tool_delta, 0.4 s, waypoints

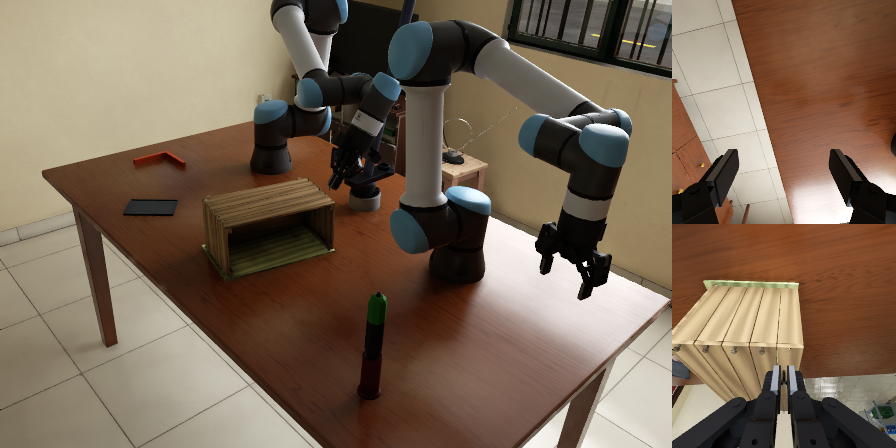R 30 666 1415, -43 87 -24, 52 2 -85, 6. L 457 616 909, 0 100 1, -50 -1 87, 84. Camera 1638, 2 49 87, 100 -4 0

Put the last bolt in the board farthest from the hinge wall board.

R512505513499499502494 L500501500501498500500
